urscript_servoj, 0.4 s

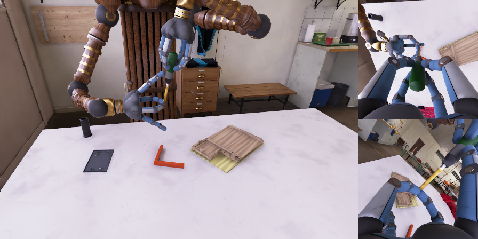R joints 66 32 -86 102 117 -64 13, 599 4 234, 0 100 1, 100 0 0, 0, tips 0 -7 163, 133 0 168, 0 8 163, -133 0 168. L joints 35 85 -70 113 95 -97 35, 601 34 400, 2 -22 -97, -72 67 -17, 29, tips 0 25 178, 25 0 178, 1 -24 178, -24 0 178. Torso joints 341. Base. Camera 1467 -108 629, -86 18 -48, 19 98 1
servoj([1.1464, 0.5608, -1.4925, 1.7735, 2.0471, -1.1089, 0.2305]) # right
rq_move(255) # right
set_thumb([0.000, -0.007, 0.163]) # right
set_index([0.133, 0.000, 0.168]) # right
set_middle([0.000, 0.008, 0.163]) # right
set_ring([-0.133, 0.000, 0.168]) # right
servoj([0.6135, 1.4842, -1.2240, 1.9766, 1.6565, -1.6989, 0.6035]) # left
rq_move(217) # left
set_thumb([0.000, 0.025, 0.178]) # left
set_index([0.025, 0.000, 0.178]) # left
set_middle([0.001, -0.024, 0.178]) # left
set_ring([-0.024, 0.000, 0.178]) # left
set_torso([0.341])
set_base([0.000, 0.000, 0.0000])

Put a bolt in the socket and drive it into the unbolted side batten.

servoj([1.1423, 0.5678, -1.4887, 1.7845, 2.0471, -1.1018, 0.2442]) # right
set_thumb([0.000, -0.006, 0.161]) # right
set_middle([0.000, 0.006, 0.161]) # right
set_ring([-0.138, 0.000, 0.165]) # right
servoj([0.6025, 1.4637, -1.1980, 1.9635, 1.6635, -1.7253, -0.1336]) # left
rq_move(237) # left
set_thumb([0.004, -0.002, 0.161]) # left
set_index([-0.016, -0.001, 0.150]) # left
set_middle([0.001, 0.016, 0.149]) # left
set_ring([0.008, -0.001, 0.157]) # left
set_torso([0.334])
set_base([0.000, 0.000, 0.0002])
